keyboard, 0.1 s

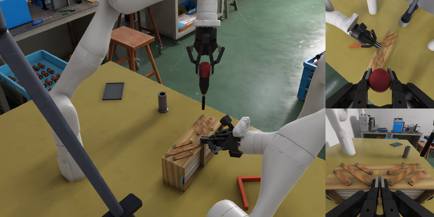R 123 801 889, -77 36 53, 57 0 82, 3. L 123 608 1043, -6 87 -49, -99 0 12, 35. Camera 945, -2 60 80, 100 4 0

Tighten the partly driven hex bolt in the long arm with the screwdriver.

L> d1 f7 w1 x15
